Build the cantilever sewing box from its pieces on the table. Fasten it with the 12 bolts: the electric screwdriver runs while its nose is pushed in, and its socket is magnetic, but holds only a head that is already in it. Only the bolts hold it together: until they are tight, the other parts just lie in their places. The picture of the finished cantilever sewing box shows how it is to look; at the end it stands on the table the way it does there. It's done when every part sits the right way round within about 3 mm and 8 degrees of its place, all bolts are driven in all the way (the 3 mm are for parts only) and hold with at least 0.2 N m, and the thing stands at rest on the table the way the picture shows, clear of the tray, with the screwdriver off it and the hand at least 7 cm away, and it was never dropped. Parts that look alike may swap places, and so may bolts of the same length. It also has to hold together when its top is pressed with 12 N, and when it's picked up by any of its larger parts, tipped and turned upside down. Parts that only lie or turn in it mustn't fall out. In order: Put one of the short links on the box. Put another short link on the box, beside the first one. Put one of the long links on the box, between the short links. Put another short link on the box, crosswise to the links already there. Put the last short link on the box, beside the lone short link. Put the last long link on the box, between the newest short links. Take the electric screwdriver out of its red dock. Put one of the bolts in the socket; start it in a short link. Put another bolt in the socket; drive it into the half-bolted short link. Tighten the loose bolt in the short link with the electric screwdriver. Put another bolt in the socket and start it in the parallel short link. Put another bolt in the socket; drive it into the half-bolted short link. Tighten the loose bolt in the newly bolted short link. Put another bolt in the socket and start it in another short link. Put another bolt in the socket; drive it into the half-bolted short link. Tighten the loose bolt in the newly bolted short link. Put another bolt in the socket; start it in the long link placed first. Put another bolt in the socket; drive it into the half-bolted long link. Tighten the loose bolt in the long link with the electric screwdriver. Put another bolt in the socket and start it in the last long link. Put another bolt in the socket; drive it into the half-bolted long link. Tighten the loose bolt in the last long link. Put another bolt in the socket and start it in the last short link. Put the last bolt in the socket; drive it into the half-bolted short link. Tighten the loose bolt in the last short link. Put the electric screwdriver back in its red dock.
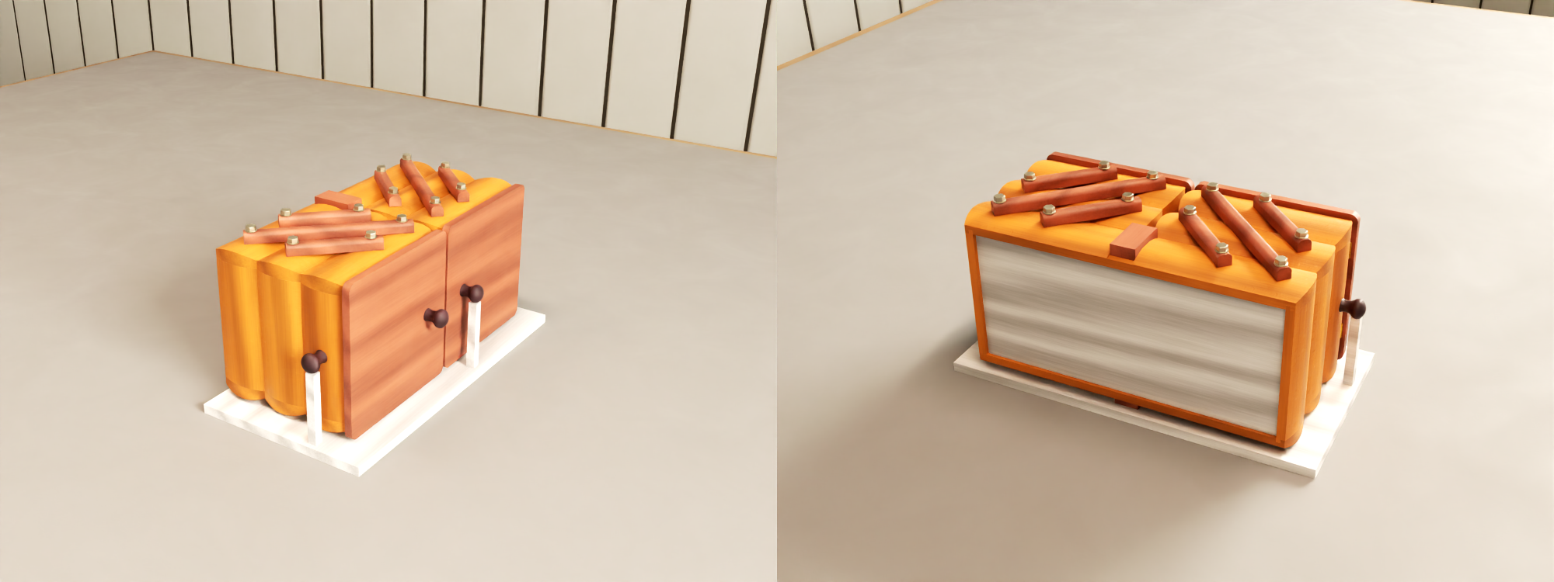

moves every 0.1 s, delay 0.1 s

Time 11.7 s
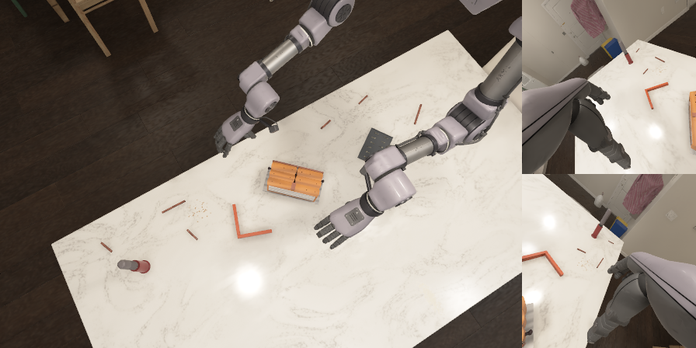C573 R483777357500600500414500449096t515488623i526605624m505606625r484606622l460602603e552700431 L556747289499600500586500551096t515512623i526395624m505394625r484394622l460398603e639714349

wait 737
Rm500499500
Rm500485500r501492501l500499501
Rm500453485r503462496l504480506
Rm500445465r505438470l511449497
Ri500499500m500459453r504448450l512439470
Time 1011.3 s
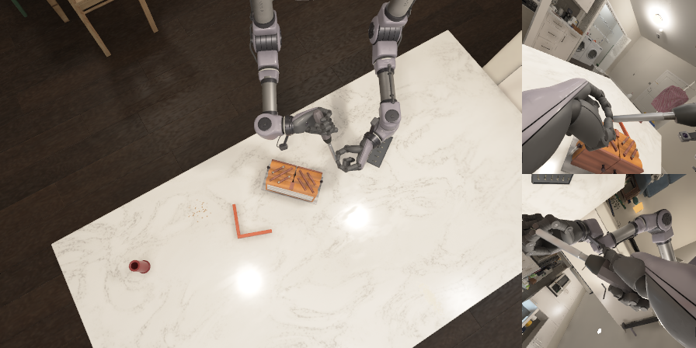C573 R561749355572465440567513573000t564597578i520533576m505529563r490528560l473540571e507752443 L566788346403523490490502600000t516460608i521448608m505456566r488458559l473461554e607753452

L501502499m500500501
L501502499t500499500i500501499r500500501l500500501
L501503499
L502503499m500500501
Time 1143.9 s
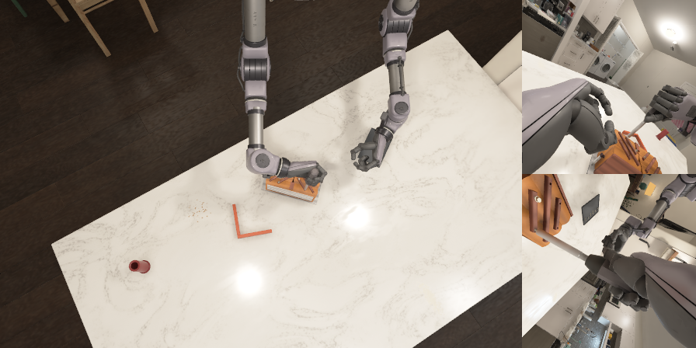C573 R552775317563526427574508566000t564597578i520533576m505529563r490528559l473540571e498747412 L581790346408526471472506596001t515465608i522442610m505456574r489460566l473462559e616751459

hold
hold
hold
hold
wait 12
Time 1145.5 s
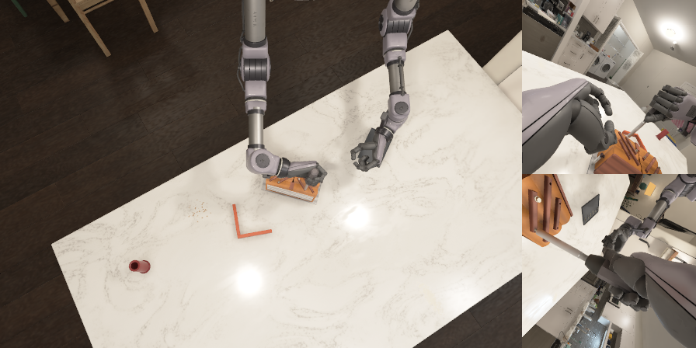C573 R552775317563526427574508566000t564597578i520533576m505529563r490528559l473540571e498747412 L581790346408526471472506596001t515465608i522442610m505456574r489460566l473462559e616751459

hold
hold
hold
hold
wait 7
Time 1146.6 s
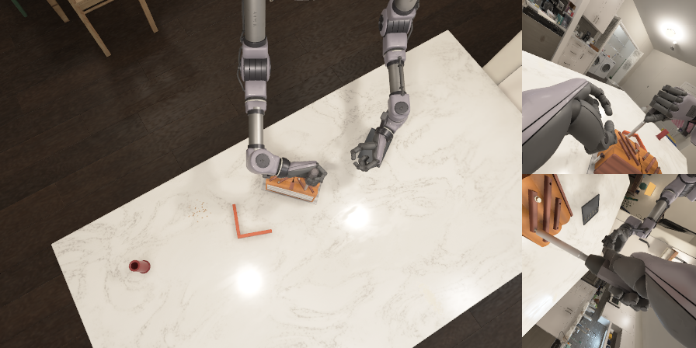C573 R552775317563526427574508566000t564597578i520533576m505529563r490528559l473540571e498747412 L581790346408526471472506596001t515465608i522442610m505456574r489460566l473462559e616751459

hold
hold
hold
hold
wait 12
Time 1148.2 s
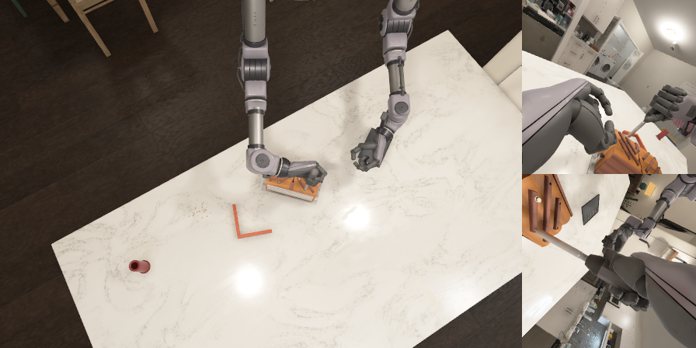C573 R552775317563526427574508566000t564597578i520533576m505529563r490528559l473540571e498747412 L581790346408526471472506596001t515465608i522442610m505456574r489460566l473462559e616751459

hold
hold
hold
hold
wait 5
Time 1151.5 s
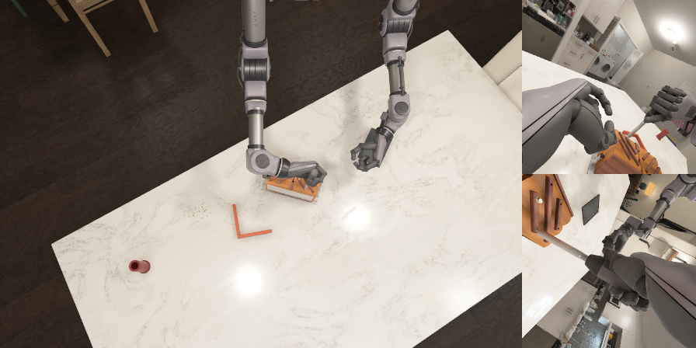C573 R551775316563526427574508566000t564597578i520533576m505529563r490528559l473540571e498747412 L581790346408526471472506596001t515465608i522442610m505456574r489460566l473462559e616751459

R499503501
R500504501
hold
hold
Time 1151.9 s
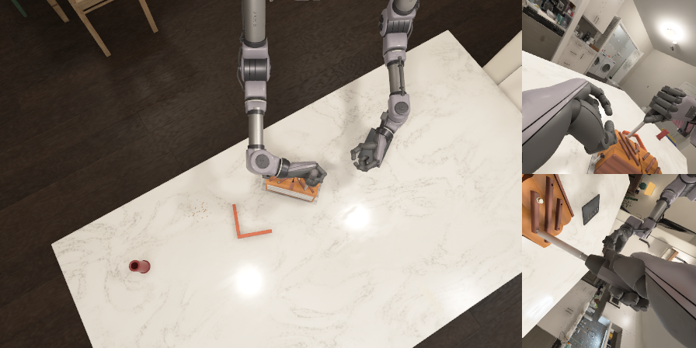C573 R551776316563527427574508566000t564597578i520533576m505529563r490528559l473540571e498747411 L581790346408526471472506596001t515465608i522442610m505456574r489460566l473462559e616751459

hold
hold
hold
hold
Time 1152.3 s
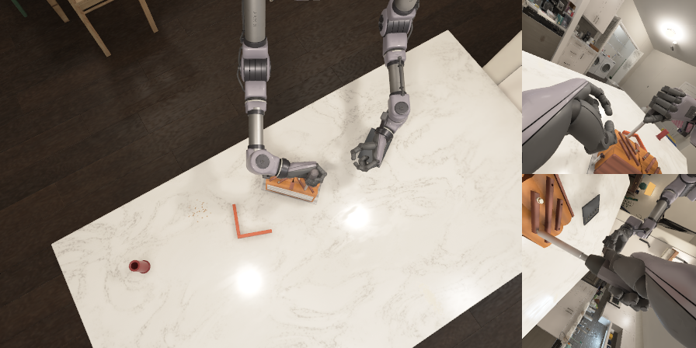C573 R551776316563527427574508566000t564597578i520533576m505529563r490528559l473540571e498747411 L581790346408526471472506596001t515465608i522442610m505456574r489460566l473462559e616751459

hold
hold
R499503501
R499504501
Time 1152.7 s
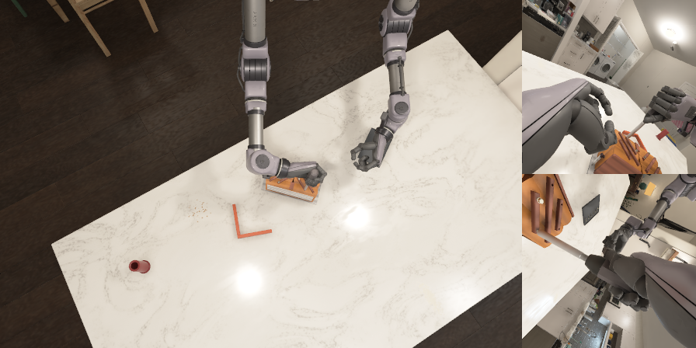C573 R551776316563527427574508566000t564597578i520533576m505529563r490528559l473540571e498747411 L581790346408526471472506596001t515465608i522442610m505456574r489460566l473462559e616751459

hold
R500504501
hold
hold
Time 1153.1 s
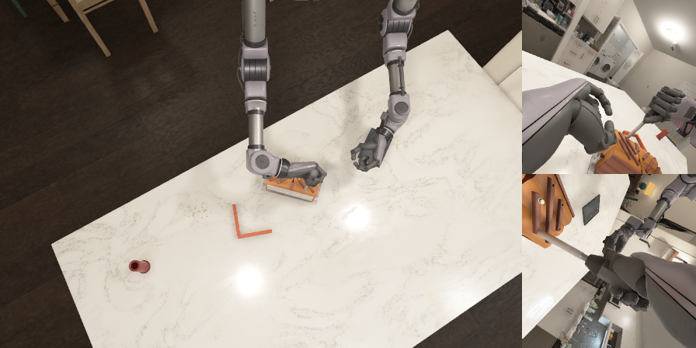C573 R551776316563527427574508566000t564597578i520533576m505529563r490528559l473540571e498747411 L581790346408526471472506596001t515465608i522442610m505456574r489460566l473462559e616751459

hold
hold
R500504502
hold
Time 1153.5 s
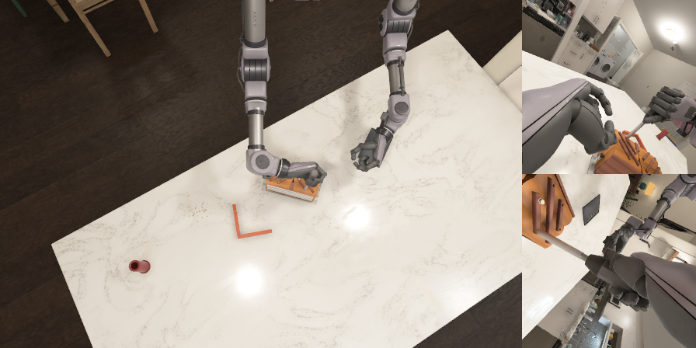C573 R551776316563527427574508566000t564597578i520533576m505529563r490528559l473540571e498747411 L581790346408526471472506596001t515465608i522442610m505456574r489460566l473462559e616751459

hold
R499504502
hold
hold
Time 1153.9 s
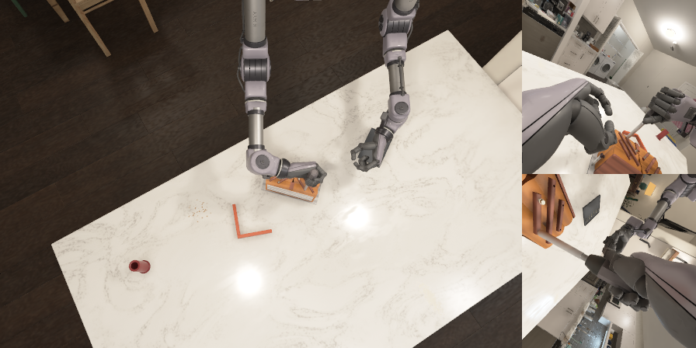C573 R551776317563527427574508566000t564597578i520533576m505529563r490528559l473540571e498747411 L581790346408526471472506596001t515465608i522442610m505456574r489460566l473462559e616751459

R500504501
hold
R500504502
hold
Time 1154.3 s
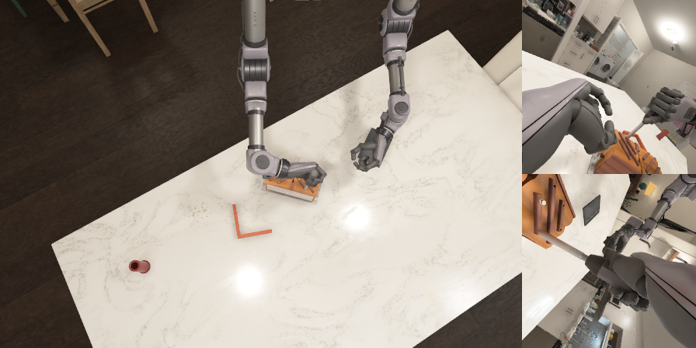C573 R551777316563527427574508566000t564597578i520533576m505529563r490528559l473540571e498747411 L581790346408526471472506596001t515465608i522442610m505456574r489460566l473462559e616751459

hold
hold
hold
hold
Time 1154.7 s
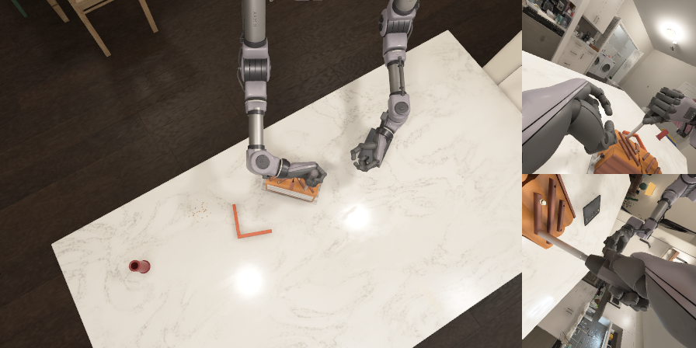C573 R551777317563527427574508566000t564597578i520533576m505529563r490528559l473540571e498747411 L581790346408526471472506596001t515465608i522442610m505456574r489460566l473462559e616751459

hold
hold
hold
hold
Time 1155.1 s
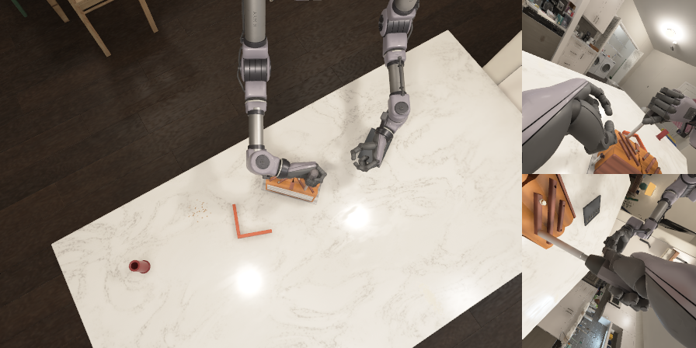C573 R551777317563527427574508566000t564597578i520533576m505529563r490528559l473540571e498747411 L581790346408526471472506596001t515465608i522442610m505456574r489460566l473462559e616751459

hold
hold
hold
Rr500501496
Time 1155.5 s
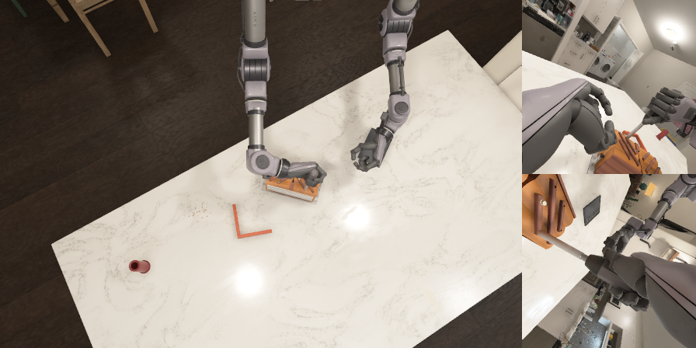C573 R551777317563527427574508567000t564597578i520533577m505529563r490528560l473540571e498747411 L581790346408526471472506596001t515465608i522442610m505456574r489460566l473462559e616751459

R500503501500501500500
hold
hold
hold
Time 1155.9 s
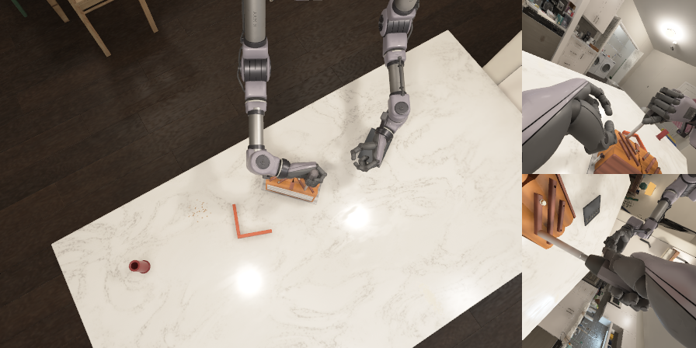C573 R551777316562527427574508566000t564597578i520532576m505529563r490528559l473540571e498747411 L581790346408526471472506596001t515465608i522442610m505456574r489460566l473462559e616751459

hold
hold
hold
hold
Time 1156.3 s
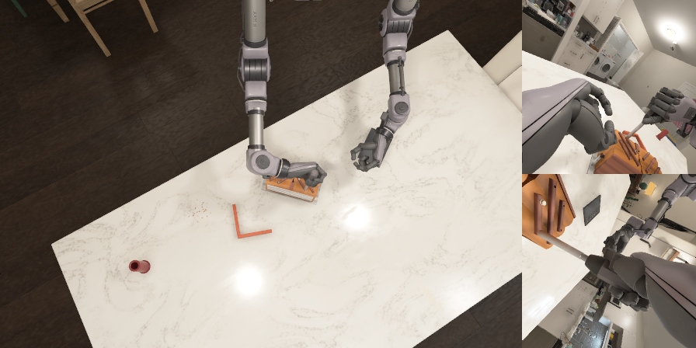C573 R551777316562527427574508566000t564597578i520532576m505529563r490528559l473540571e498747411 L581790346408526471472506596001t515465608i522442610m505456574r489460566l473462559e616751459

hold
hold
hold
hold
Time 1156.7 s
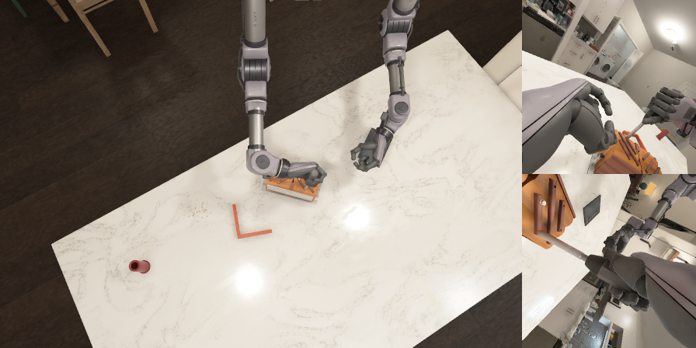C573 R551777316562527427574508566000t564597578i520532576m505529563r490528559l473540571e498747411 L581790346408526471472506596001t515465608i522442610m505456574r489460566l473462559e616751459

hold
hold
hold
hold
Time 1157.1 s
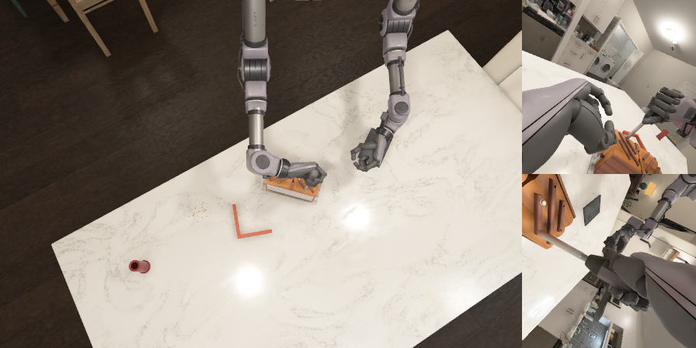C573 R551777316562527427574508566000t564597578i520532576m505529563r490528559l473540571e498747411 L581790346408526471472506596001t515465608i522442610m505456574r489460566l473462559e616751459

hold
hold
hold
hold
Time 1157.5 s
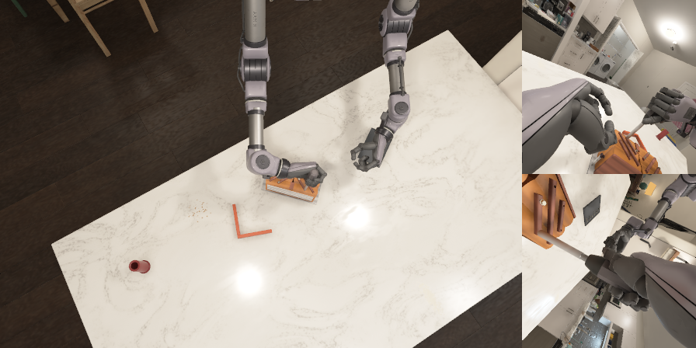C573 R551777316562527427574508566000t564597578i520532576m505529563r490528559l473540571e498747411 L581790346408526471472506596001t515465608i522442610m505456574r489460566l473462559e616751459

hold
hold
hold
hold
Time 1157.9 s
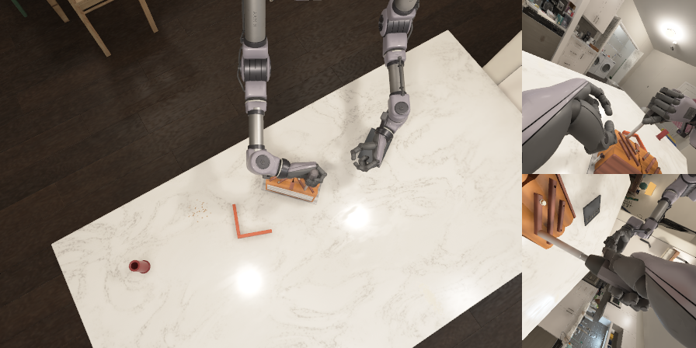C573 R551777316562527427574508566000t564597578i520532576m505529563r490528559l473540571e498747411 L581790346408526471472506596001t515465608i522442610m505456574r489460566l473462559e616751459

hold
hold
hold
hold
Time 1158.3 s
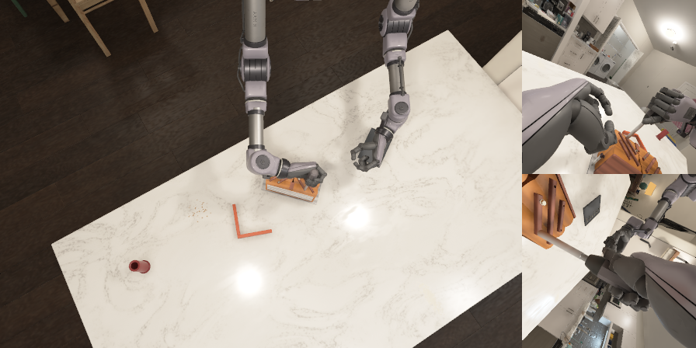C573 R551777316562527427574508566000t564597578i520532576m505529563r490528559l473540571e498747411 L581790346408526471472506596001t515465608i522442610m505456574r489460566l473462559e616751459

hold
hold
hold
hold
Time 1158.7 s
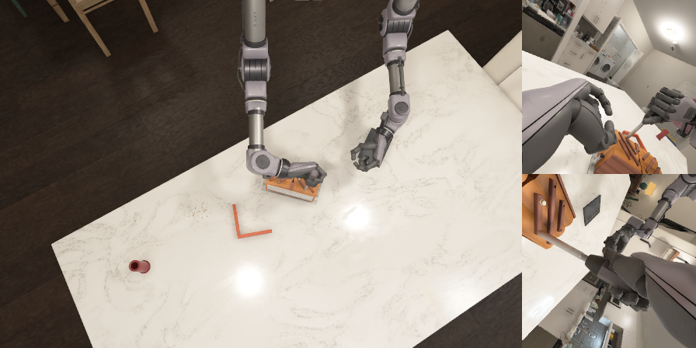C573 R551777316562527427574508566000t564597578i520532576m505529563r490528559l473540571e498747411 L581790346408526471472506596001t515465608i522442610m505456574r489460566l473462559e616751459

hold
hold
hold
hold
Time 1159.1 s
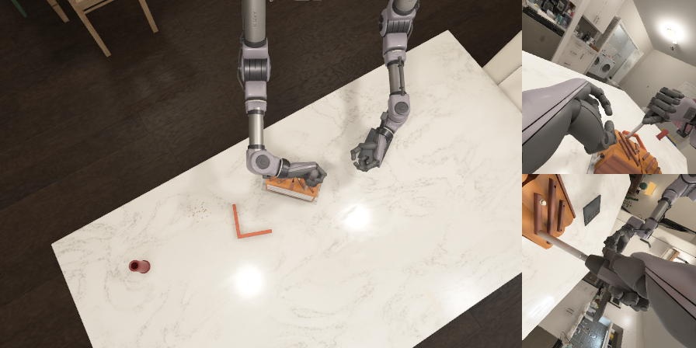C573 R551777316562527427574508566000t564597578i520532576m505529563r490528559l473540571e498747411 L581790346408526471472506596001t515465608i522442610m505456574r489460566l473462559e616751459

hold
R500504502
hold
R500504502
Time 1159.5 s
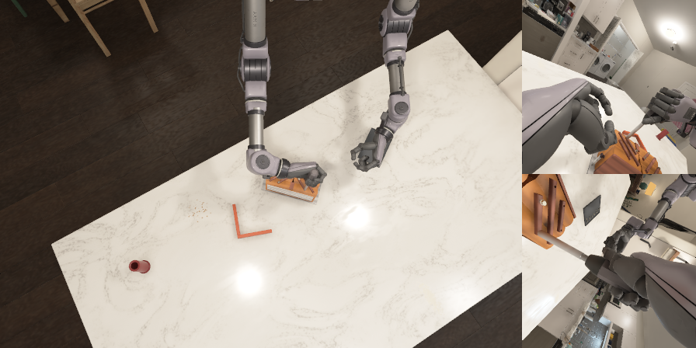C573 R552777317562527427574508566000t564597578i520532576m505529563r490528559l473540571e498747411 L581790346408526471472506596001t515465608i522442610m505456574r489460566l473462559e616751459

hold
R500504502
hold
hold
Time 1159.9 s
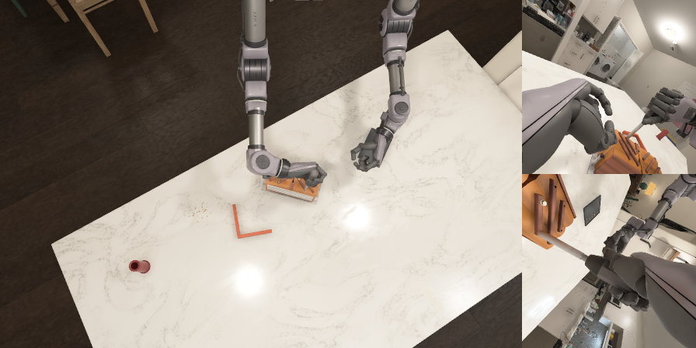C573 R552777316562527427574508566000t564597578i520532576m505529563r490528559l473540571e498747411 L581790346408526471472506596001t515465608i522442610m505456574r489460566l473462559e616751459

hold
hold
hold
hold
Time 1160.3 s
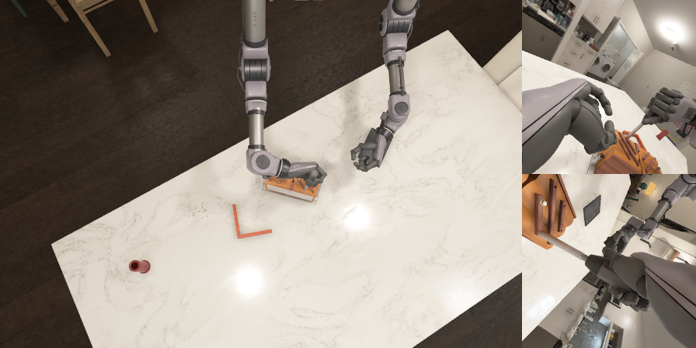C573 R552777316562527427574508566000t564597578i520532576m505529563r490528559l473540571e498747411 L581790346408526471472506596001t515465608i522442610m505456574r489460566l473462559e616751459

hold
hold
hold
hold
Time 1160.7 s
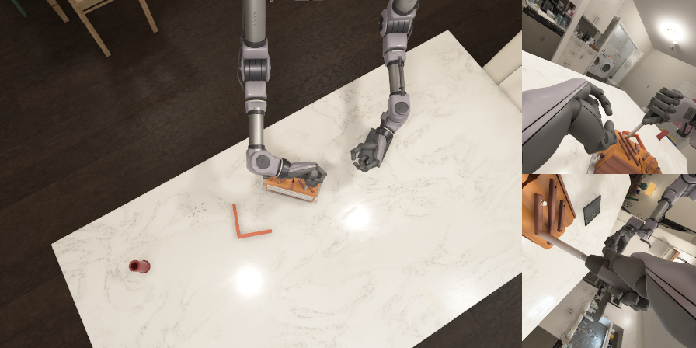C573 R552777316562527427574508566000t564597578i520532576m505529563r490528559l473540571e498747411 L581790346408526471472506596001t515465608i522442610m505456574r489460566l473462559e616751459

hold
hold
hold
hold
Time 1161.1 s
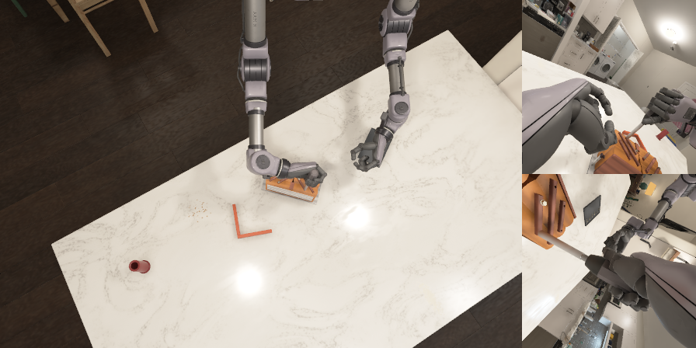C573 R552777316562527427574508566000t564597578i520532576m505529563r490528559l473540571e498747411 L581790346408526471472506596001t515465608i522442610m505456574r489460566l473462559e616751459

hold
hold
hold
hold
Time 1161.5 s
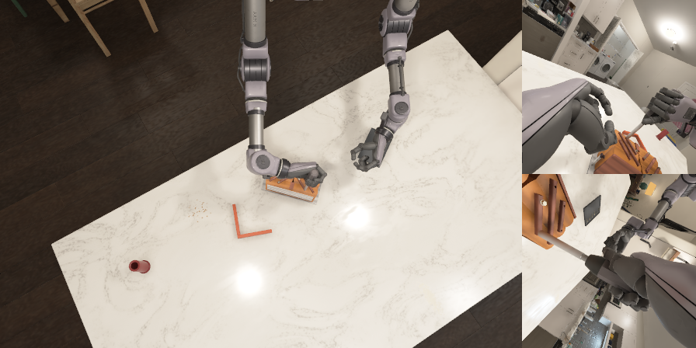C573 R552777316562527427574508566000t564597578i520532576m505529563r490528559l473540571e498747411 L581790346408526471472506596001t515465608i522442610m505456574r489460566l473462559e616751459

hold
hold
hold
hold
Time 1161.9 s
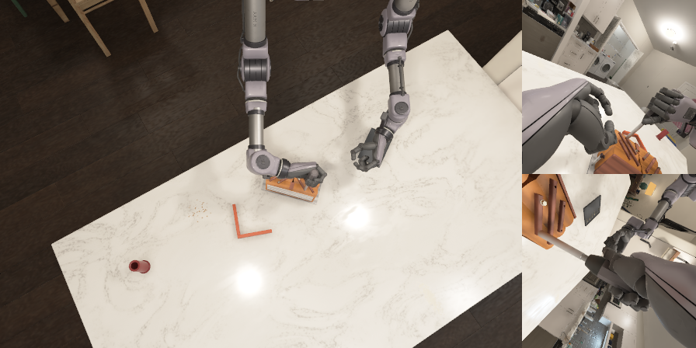C573 R552777316562527427574508566000t564597578i520532576m505529563r490528559l473540571e498747411 L581790346408526471472506596001t515465608i522442610m505456574r489460566l473462559e616751459

hold
hold
hold
hold
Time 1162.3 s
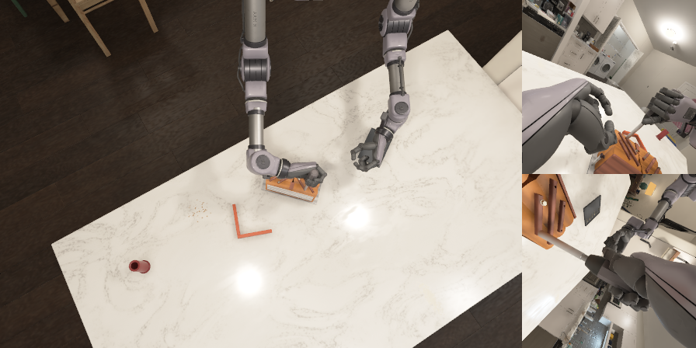C573 R552777316562527427574508566000t564597578i520532576m505529563r490528559l473540571e498747411 L581790346408526471472506596001t515465608i522442610m505456574r489460566l473462559e616751459

hold
hold
hold
hold
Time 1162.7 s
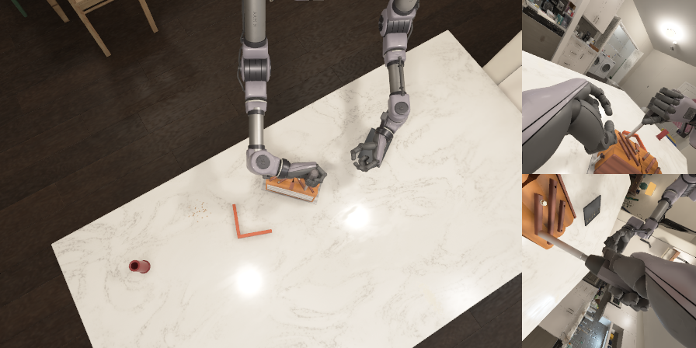C573 R552777316562527427574508566000t564597578i520532576m505529563r490528559l473540571e498747411 L581790346408526471472506596001t515465608i522442610m505456574r489460566l473462559e616751459

hold
hold
hold
hold
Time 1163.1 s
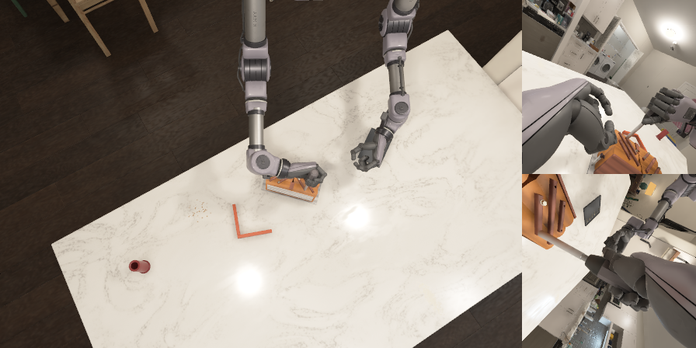C573 R552777316562527427574508566000t564597578i520532576m505529563r490528559l473540571e498747411 L581790346408526471472506596001t515465608i522442610m505456574r489460566l473462559e616751459

hold
hold
hold
hold
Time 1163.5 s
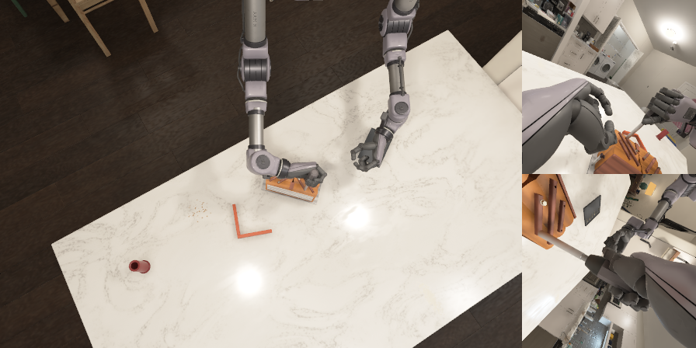C573 R552777316562527427574508566000t564597578i520532576m505529563r490528559l473540571e498747411 L581790346408526471472506596001t515465608i522442610m505456574r489460566l473462559e616751459

hold
hold
hold
hold
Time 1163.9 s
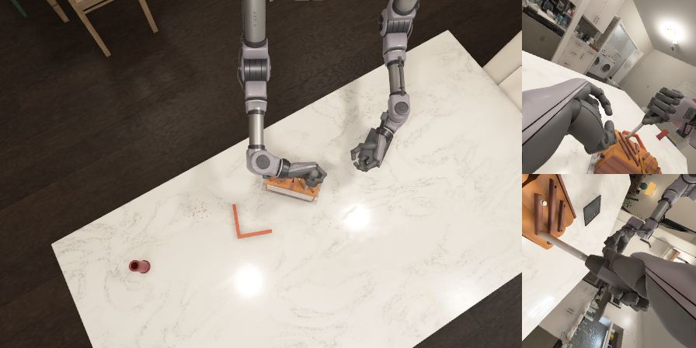C573 R552777316562527427574508566000t564597578i520532576m505529563r490528559l473540571e498747411 L581790346408526471472506596001t515465608i522442610m505456574r489460566l473462559e616751459

hold
hold
hold
hold
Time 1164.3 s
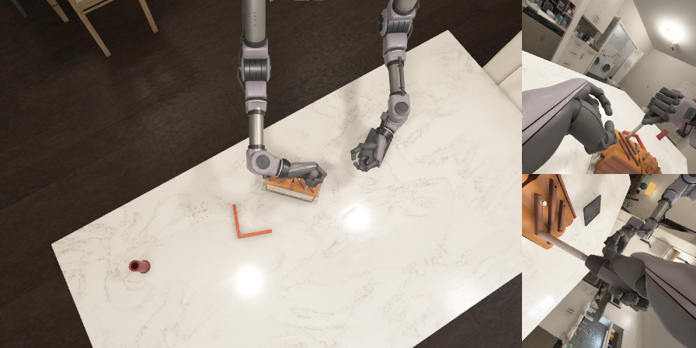C573 R552777316562527427574508566000t564597578i520532576m505529563r490528559l473540571e498747411 L581790346408526471472506596001t515465608i522442610m505456574r489460566l473462559e616751459

hold
hold
hold
hold
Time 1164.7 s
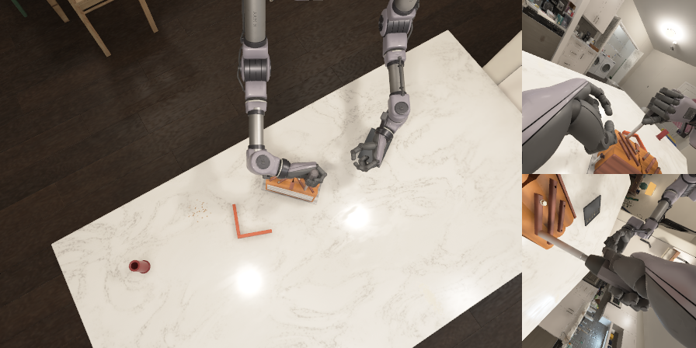C573 R552777316562527427574508566000t564597578i520532576m505529563r490528559l473540571e498747411 L581790346408526471472506596001t515465608i522442610m505456574r489460566l473462559e616751459

hold
hold
hold
R501504502499498500500
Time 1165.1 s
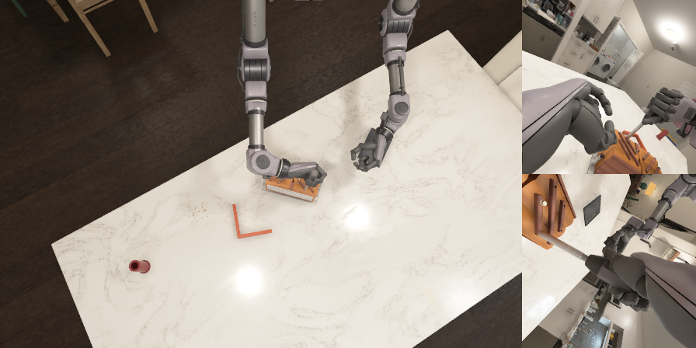C573 R552777316562527427574508566000t564597578i520532576m505529563r490528559l473540571e498747411 L581790346408526471472506596001t515465608i522442610m505456574r489460566l473462559e616751459

R501503503499496500500
R501496503500496499500
R501484503500498499500
R501482503
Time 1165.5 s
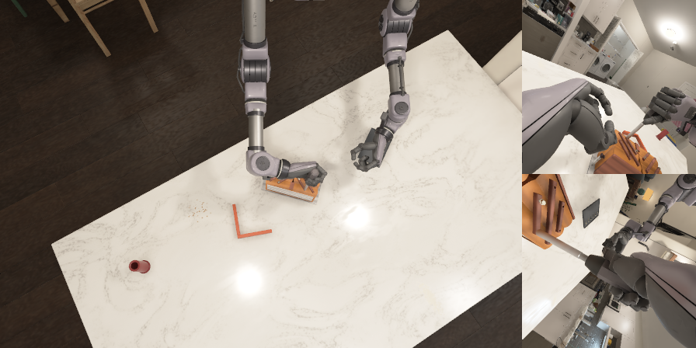C573 R552776317565527429571509569000t564596579i520532576m505529563r490528559l473540571e498747410 L581790346408526471472506596001t515465608i522442610m505456574r489460566l473462559e616751459

R500486500l500500498
hold
hold
hold
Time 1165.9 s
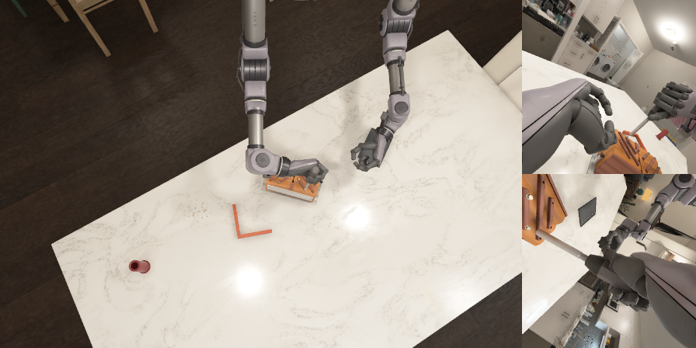C573 R552772318566526429571508569000t564597578i520532576m505529563r490528559l473540571e498747411 L581790346408526471472506596001t515465608i522442610m505456574r489460566l473462559e616751459

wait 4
R499500502
R497500505
R494500511
R490500516
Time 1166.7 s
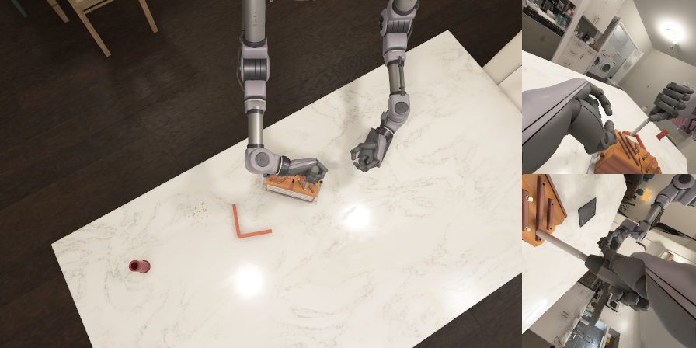C573 R551772319566526429572508569000t564597578i520532576m505529563r490528559l473540571e497748413 L581790346408526471472506596001t515465608i522442610m505456574r489460566l473462559e616751459

R489501518
R490503517
R493503511
R496504505
